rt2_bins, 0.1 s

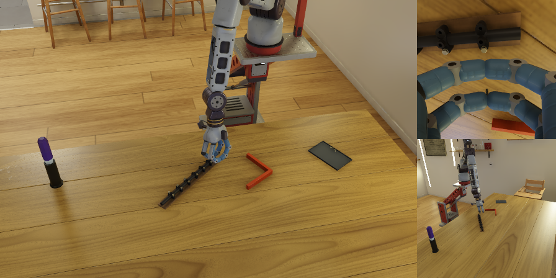R 683 -326 49, 23 0 -97, -53 84 -13, 0, tips 18 -6 130, 18 4 130, -18 7 131, -18 -6 131. Base. Camera 1802 -615 1125, -75 17 -64, 22 98 1

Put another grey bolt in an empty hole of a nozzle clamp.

0 129 119 127 133 126 125 255 128 128 128 128 128 128 128 128 128 128 128 128 128 128 128
